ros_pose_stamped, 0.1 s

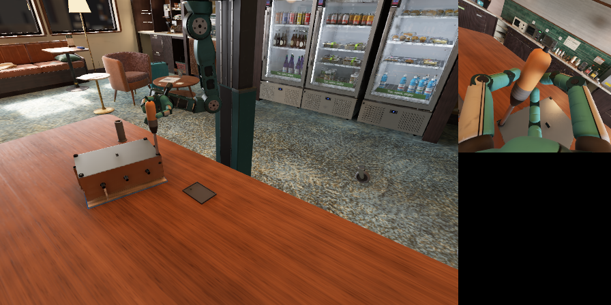R 381 163 281, 68 74 1, 74 -68 -2, 32, tips 0 -35 152, 16 9 148, -17 10 149. Base. Camera 618 1034 616, -49 -71 -50, -83 56 1
pose: {position: {x: 0.3814, y: 0.1629, z: 0.2815}, orientation: {x: -0.648, y: -0.277, z: -0.646, w: 0.293}}
gripper: {position: 0.0318}
thumb: {thumb_x: 0.0000, thumb_y: -0.0353, thumb_z: 0.1520}
index: {index_x: 0.0157, index_y: 0.0091, index_z: 0.1482}
middle: {middle_x: -0.0166, middle_y: 0.0096, middle_z: 0.1487}
base: {forward: 0.0000, left: 0.0000, turn_left: 0.000}

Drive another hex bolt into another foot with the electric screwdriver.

pose: {position: {x: 0.3815, y: 0.1634, z: 0.2766}, orientation: {x: -0.653, y: -0.277, z: -0.641, w: 0.292}}
gripper: {position: 0.0174}
thumb: {thumb_x: 0.0000, thumb_y: -0.0013, thumb_z: 0.1370}
index: {index_x: 0.0063, index_y: -0.0101, index_z: 0.1384}
middle: {middle_x: -0.0066, middle_y: -0.0102, middle_z: 0.1387}
base: {forward: -0.0001, left: 0.0000, turn_left: 0.000}
